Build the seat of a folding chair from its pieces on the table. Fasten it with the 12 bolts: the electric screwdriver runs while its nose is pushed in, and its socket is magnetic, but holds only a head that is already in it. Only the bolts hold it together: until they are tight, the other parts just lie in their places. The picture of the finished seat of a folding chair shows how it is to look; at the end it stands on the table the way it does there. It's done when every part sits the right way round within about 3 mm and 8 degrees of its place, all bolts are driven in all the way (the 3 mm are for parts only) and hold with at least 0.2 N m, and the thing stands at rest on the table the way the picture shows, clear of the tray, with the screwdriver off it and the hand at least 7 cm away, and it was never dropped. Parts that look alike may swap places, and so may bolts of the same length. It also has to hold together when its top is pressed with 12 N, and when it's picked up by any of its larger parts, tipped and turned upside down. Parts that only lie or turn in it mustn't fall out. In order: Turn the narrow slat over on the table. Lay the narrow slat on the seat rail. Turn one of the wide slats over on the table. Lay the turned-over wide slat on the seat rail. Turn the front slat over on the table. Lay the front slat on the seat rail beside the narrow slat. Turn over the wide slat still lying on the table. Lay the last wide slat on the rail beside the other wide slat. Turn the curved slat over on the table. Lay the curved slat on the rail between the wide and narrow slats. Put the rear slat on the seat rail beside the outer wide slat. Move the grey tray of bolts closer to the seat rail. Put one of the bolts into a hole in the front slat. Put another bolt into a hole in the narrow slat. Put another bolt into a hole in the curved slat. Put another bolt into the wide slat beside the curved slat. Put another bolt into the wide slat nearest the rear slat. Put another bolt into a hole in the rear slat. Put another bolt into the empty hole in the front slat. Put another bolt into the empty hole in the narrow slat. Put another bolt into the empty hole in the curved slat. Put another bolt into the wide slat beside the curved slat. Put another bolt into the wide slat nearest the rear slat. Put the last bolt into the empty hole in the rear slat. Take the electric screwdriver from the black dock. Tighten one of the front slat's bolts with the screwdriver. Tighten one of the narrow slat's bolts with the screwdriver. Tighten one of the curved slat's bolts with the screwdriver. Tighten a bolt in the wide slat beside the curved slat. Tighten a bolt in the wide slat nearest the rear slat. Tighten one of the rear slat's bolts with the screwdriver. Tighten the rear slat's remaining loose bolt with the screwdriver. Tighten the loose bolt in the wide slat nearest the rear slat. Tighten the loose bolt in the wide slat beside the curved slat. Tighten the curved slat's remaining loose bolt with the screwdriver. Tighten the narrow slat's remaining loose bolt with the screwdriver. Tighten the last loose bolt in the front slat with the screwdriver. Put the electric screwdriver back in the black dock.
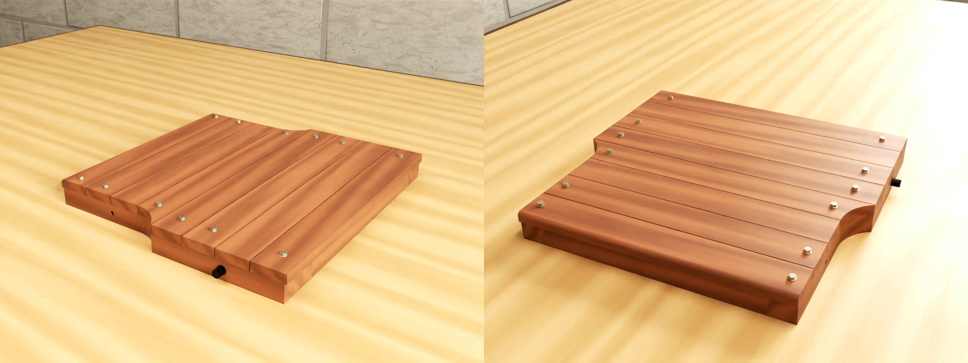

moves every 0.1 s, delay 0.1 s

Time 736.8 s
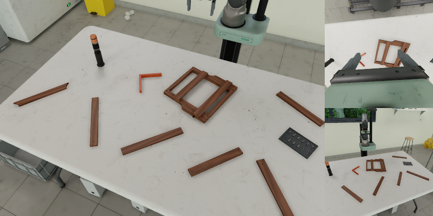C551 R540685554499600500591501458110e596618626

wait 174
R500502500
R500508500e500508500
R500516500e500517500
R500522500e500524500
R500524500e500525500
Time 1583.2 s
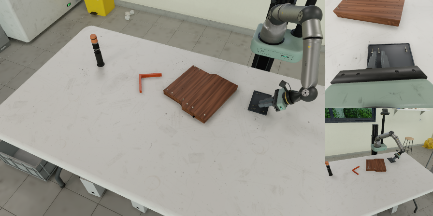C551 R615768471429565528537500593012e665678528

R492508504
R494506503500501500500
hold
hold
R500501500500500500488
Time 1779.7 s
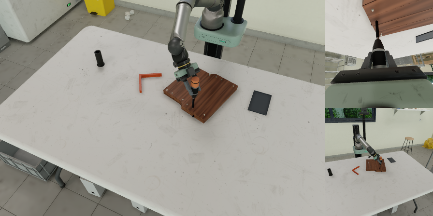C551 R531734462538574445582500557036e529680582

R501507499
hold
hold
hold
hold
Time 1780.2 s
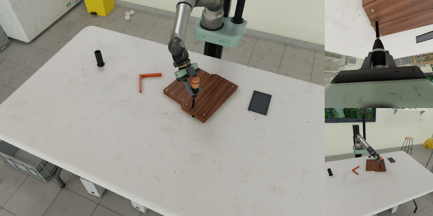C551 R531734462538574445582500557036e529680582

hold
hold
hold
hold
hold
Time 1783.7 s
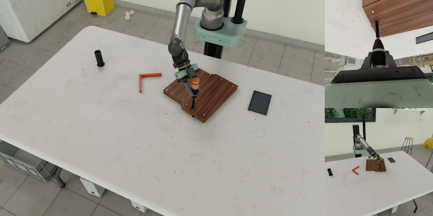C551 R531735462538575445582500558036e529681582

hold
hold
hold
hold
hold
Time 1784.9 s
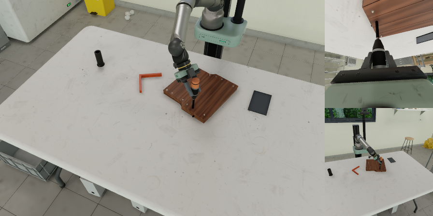C551 R531735462538575445582500557036e529681582

hold
hold
hold
hold
hold
hold
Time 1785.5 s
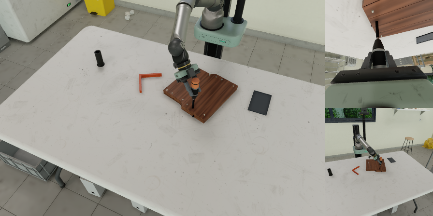C551 R531735462538575445582500557036e529681582

hold
hold
hold
hold
hold
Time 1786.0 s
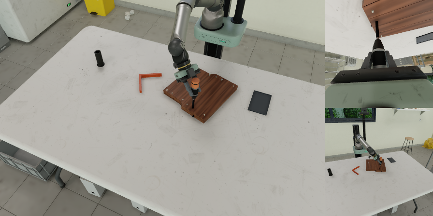C551 R531735462538575445582500557036e529681582

hold
hold
R501503499
R501492500
R501482500
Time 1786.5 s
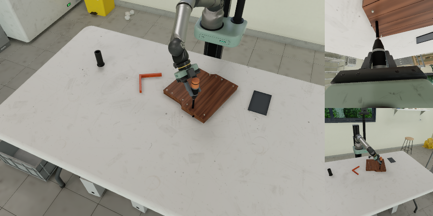C551 R531735462538575445582500557036e529681582

R501482500
R502486498500501500500
R506493493500503500500
R512496488500505500500
R519496482499508500500
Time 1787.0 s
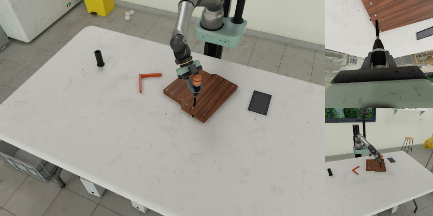C551 R533729460536575445584500555036e532679581

R523495478499510500500
R522495478500510500500
R517498482500509500500
R511503489499506500500
R504505496
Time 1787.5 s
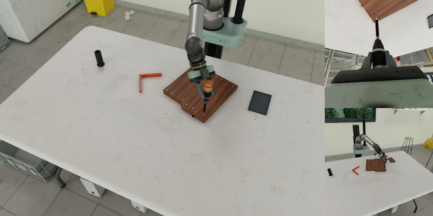C551 R543728450527575440591500541036e542680575

R501504499
hold
hold
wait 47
R499500501
R498502501
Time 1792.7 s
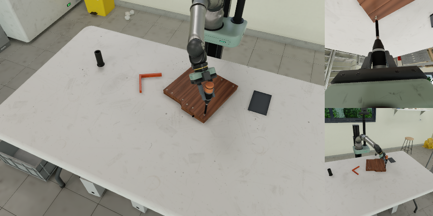C551 R545729449526574439592500539036e543680575

R497503501
R498503501
R499503501
R500503501
R501502500
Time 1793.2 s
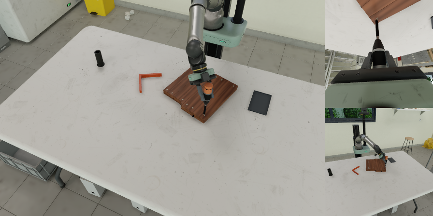C551 R544731449526574439592500539036e542681575

R501501500
R500502500
R500502500
R500502500
R500503500
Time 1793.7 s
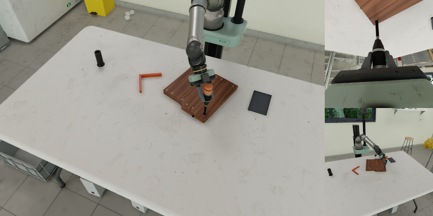C551 R544733449526574439592500539036e542681575

hold
R499503500
hold
R500503500
hold
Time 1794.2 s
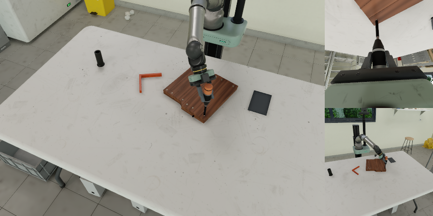C551 R544733449526574438592500539036e542681575

hold
hold
hold
hold
R500505500
R500506500
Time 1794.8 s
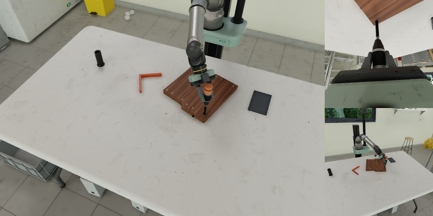C551 R544733449526574438592500539036e542681575

R500507500
hold
R500507500
hold
R500507501
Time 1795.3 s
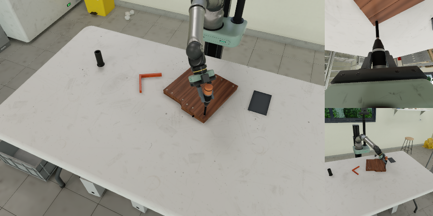C551 R544733449526574438592500539036e542681575

R500508501
hold
hold
R501508500
hold
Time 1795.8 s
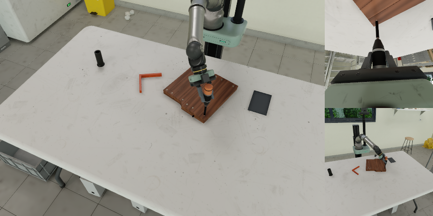C551 R544734450526574438592500539036e542680575

hold
hold
hold
hold
hold
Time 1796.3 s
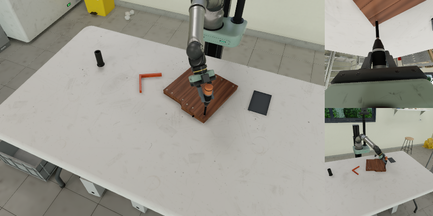C551 R544734450526574438592501539036e542680575

hold
hold
hold
R500507500
R500508500
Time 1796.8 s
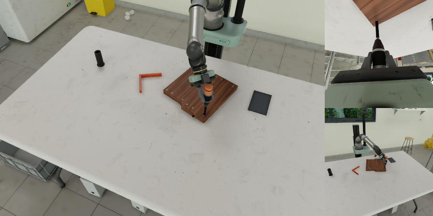C551 R544734450526574438592501539036e542680575

hold
hold
hold
R500508500
hold
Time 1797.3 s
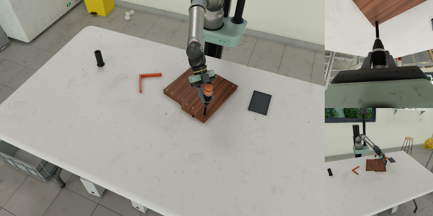C551 R544734450526574438592500539036e542680575

R500508500
R500509500
hold
hold
hold
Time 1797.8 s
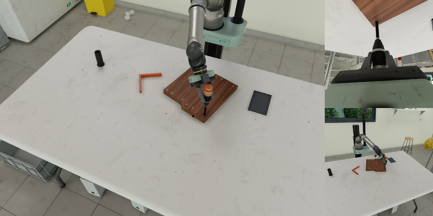C551 R544735450526574438592500539036e542680575

hold
hold
hold
hold
hold
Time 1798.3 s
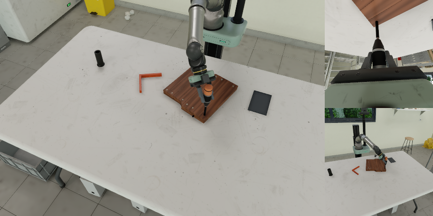C551 R544735450526574438592500539036e542680575

R500508500
hold
R500508500
hold
R500509500
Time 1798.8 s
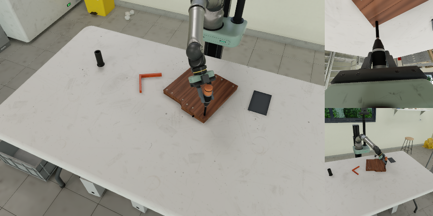C551 R544735450526574438592500539036e541680575

hold
hold
hold
hold
hold
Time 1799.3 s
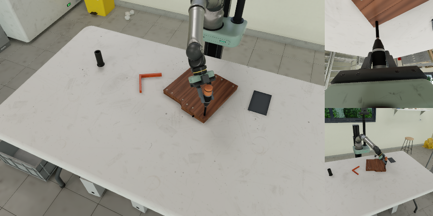C551 R544735450526574438592500539036e541680575

hold
hold
hold
hold
hold
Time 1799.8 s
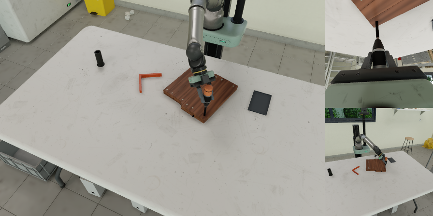C551 R544735450526574438592500539036e541680575

R500508500
hold
hold
hold
hold
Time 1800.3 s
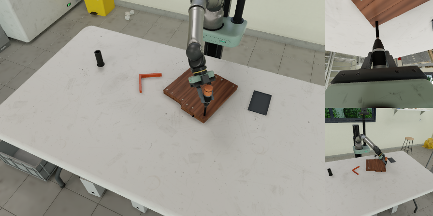C551 R544735450526574438592500539036e541680575

hold
hold
hold
hold
hold
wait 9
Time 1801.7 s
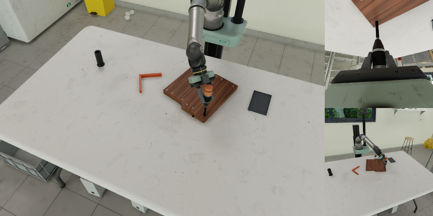C551 R544735450526574438592500539036e541680575

hold
hold
hold
hold
hold
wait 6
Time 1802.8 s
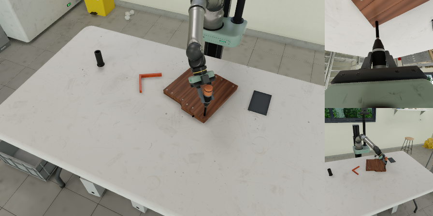C551 R544735450526574438592500539036e541680575

hold
hold
hold
hold
hold
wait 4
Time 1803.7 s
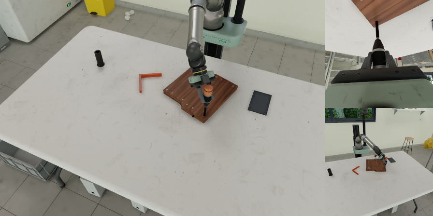C551 R544735450526574438592500539036e541680575

hold
hold
hold
hold
hold
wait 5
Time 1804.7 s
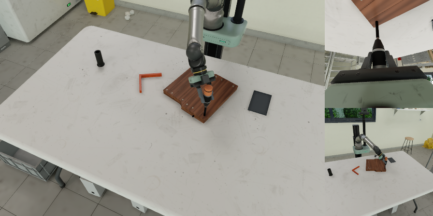C551 R544735450526574438592500539036e541680575

hold
hold
hold
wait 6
R500507500
R500497500
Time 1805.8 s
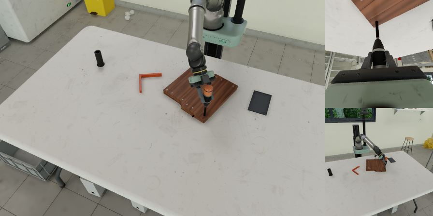C551 R544735450526574438592500539036e541680575

R500485500
R500483500
R501484501
R506494506
R513498513
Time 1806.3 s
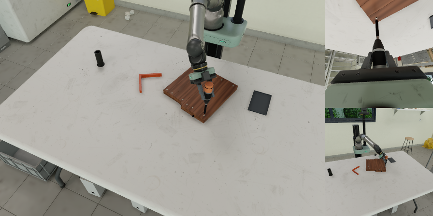C551 R544730450526575439592500539036e543679575

R521497522500500500500
R526498529
R530498533
R530498534
R530497534
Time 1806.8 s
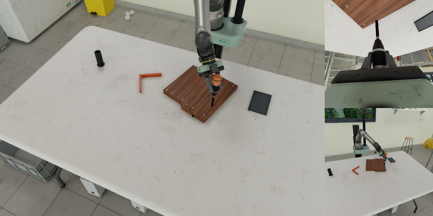C551 R556729462526574438592500539036e545663587

R532497535
R533498535
R533499534
R533499535
R533498536
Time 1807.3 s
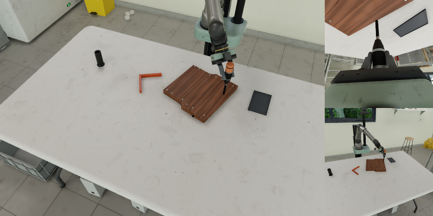C551 R572728479526574438592500539036e552649601

R530497533
R526499527
R518503518
R509506510
R503505504
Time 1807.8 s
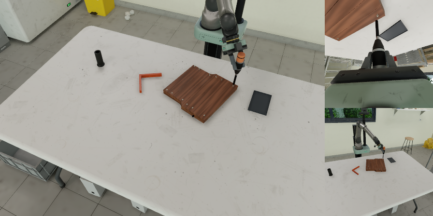C551 R588728497526574438592500539036e559641612

hold
hold
hold
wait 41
R498500501
R497502501
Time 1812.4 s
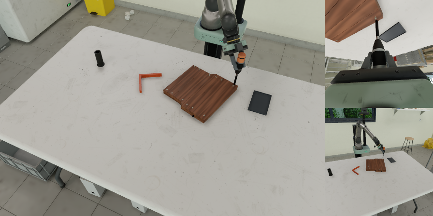C551 R589730498526575439592500539036e559641612

R497503501
R499503501
R500503501
R500502500
R500501499
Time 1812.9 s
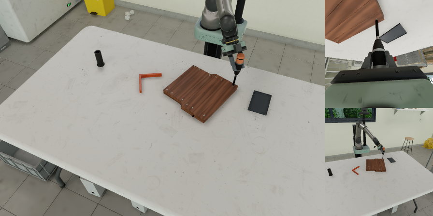C551 R588732498526575439592500539036e558641611

R500501499
R500502500
R499503501
R499504501
R499504500
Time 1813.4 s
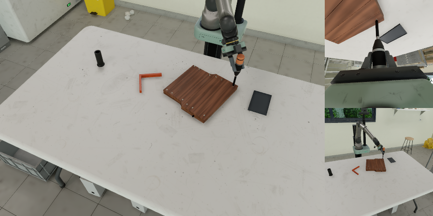C551 R588732498526575439592500539036e557642610

R499504500
hold
hold
hold
hold
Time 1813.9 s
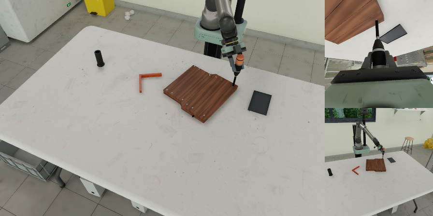C551 R588733498526574438592500539036e557642610

hold
hold
hold
R500504500
R500505500
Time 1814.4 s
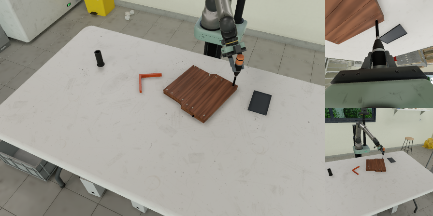C551 R588733498527574438592500539036e557642610

R499505500
R499505500
R499506500
hold
R500505500
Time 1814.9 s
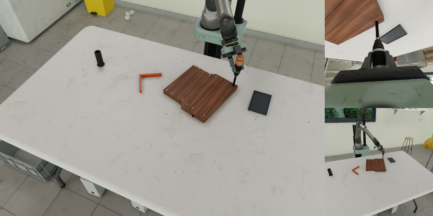C551 R588734498527574438592500539036e557642610

hold
R500506499
hold
hold
hold
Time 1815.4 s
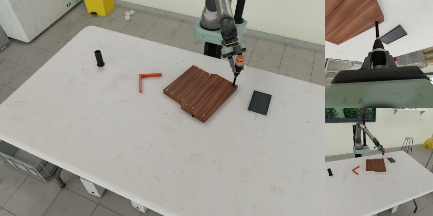C551 R588734498526574439592500539036e557642609

hold
hold
hold
hold
Re497502497
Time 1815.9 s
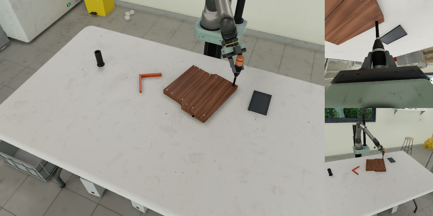C551 R588734498526574439592500539036e557642609

hold
hold
hold
R499505500
hold
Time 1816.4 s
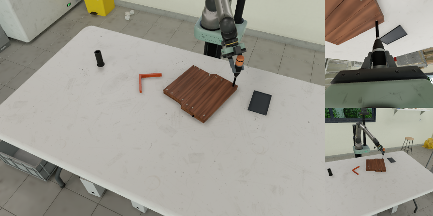C551 R588734498526575439592500539036e556642609

R499505500
R500506499
hold
hold
hold
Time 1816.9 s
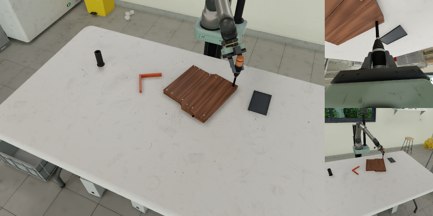C551 R588735498526574439592500539036e556643609

hold
R499506500
hold
hold
hold
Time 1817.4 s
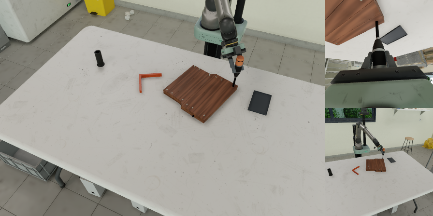C551 R588735498526574438592500539036e556643609

R500506499
hold
hold
hold
hold
